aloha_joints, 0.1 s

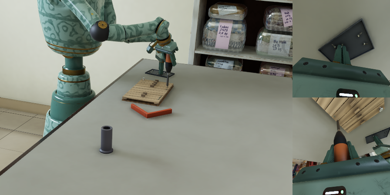R joints 52 20 -55 80 79 -83 8, 549 -52 156, 23 40 -89, -87 49 0, 37. L joints 19 -7 6 82 31 -117 64, 443 228 15, 1 -1 -100, -50 87 -1, 2. Torso joints 398. Base. Camera 902 -1881 643, -23 91 -34, 96 27 6
[0.326, -0.121, 0.112, 1.430, 0.545, -2.040, 1.113, 0.02, 0.908, 0.343, -0.966, 1.390, 1.387, -1.455, 0.135, 0.34, 0.398, 0.000, 0.000, 0.000]

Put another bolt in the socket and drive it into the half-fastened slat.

[0.325, -0.120, 0.111, 1.431, 0.544, -2.039, 1.113, 0.05, 0.909, 0.344, -0.966, 1.393, 1.388, -1.457, 0.137, 0.00, 0.398, 0.000, 0.000, 0.000]
